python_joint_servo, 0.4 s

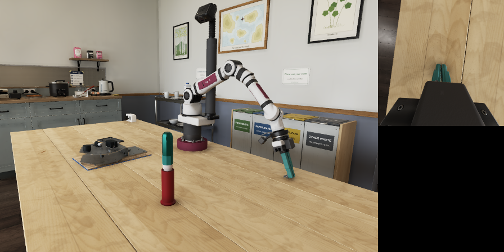R joints -94 57 79 -8 24 -3, -38 573 18, -2 38 -92, 100 4 0, 2. Camera 809 1027 377, -60 -78 -19, -80 61 1
arm.servo_j([-1.644, 1.002, 1.386, -0.137, 0.413, -0.051])
arm.gripper.move(0.002)

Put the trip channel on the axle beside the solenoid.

arm.servo_j([-1.645, 0.999, 1.394, -0.136, 0.414, -0.051])
arm.gripper.move(0.006)
